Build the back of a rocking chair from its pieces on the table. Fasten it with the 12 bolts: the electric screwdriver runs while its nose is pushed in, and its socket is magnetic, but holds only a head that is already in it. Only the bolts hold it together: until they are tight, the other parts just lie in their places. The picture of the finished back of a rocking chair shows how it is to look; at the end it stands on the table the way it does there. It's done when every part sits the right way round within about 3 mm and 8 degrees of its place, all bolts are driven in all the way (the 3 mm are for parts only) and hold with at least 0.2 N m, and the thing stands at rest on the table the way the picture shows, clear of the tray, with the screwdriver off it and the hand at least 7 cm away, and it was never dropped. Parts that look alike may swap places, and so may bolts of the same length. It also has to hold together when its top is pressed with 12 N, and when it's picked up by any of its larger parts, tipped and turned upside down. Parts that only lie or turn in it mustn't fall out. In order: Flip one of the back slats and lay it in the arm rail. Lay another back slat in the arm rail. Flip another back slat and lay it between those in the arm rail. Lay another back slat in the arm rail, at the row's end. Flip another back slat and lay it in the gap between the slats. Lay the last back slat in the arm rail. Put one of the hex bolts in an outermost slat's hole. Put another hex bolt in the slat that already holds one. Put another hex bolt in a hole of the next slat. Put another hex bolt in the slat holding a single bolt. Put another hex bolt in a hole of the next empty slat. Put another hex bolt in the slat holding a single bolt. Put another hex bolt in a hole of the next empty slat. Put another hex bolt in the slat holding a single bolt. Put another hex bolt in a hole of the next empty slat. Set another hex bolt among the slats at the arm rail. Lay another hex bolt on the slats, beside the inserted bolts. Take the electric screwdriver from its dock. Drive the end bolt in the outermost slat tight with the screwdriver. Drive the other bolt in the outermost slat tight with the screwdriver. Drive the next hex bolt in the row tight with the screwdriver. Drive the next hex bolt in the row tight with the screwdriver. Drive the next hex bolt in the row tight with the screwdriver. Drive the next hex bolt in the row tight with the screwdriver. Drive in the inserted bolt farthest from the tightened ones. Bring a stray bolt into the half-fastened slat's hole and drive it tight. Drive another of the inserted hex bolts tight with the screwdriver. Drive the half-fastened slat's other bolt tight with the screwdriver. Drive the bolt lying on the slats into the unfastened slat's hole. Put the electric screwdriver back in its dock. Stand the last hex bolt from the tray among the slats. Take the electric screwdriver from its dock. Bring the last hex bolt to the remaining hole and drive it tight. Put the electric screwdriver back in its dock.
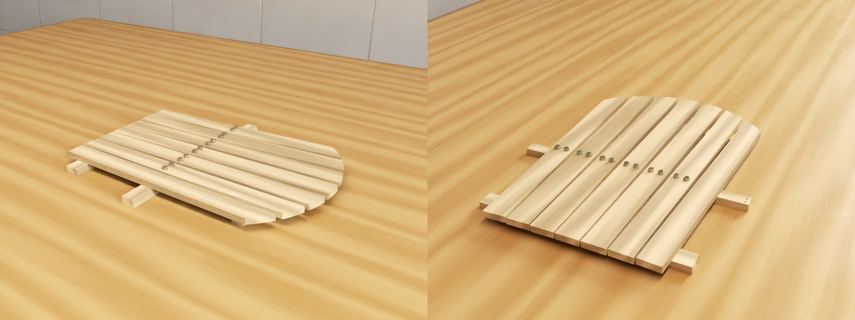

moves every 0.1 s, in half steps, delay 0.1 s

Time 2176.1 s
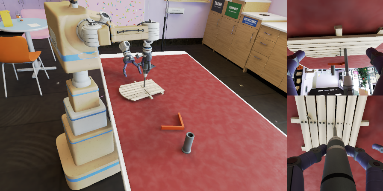C534 R513650556501600504449497586026t500480645i500522646e512567502 L491670581533570437589499546109t500563646i500438647e425589646

hold
hold
hold
hold
hold
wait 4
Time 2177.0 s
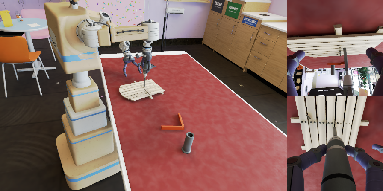C534 R513651556501600504449497586025t500480645i500522646e512567502 L491670581533571437589499546109t500563646i500438647e425589647

hold
hold
hold
hold
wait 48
Re499494506
